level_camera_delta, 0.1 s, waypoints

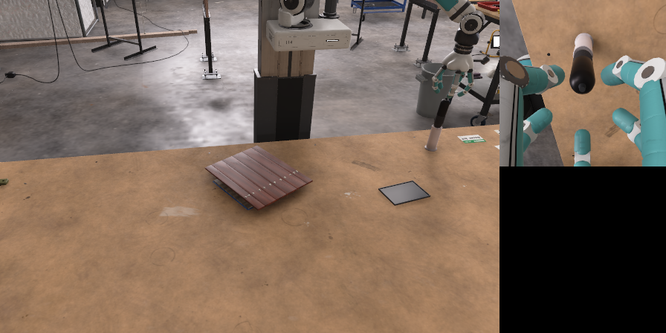R 756 601 1405, -3 100 3, -79 0 -61, 65, tips 0 -41 146, 39 -13 146, 24 33 146, -24 33 146, -39 -13 146. Base. Camera 864, 0 56 83, 100 0 0

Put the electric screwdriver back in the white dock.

R501491500500500501499t500500500i500500500m500500500r500500500l500500500 B500500500
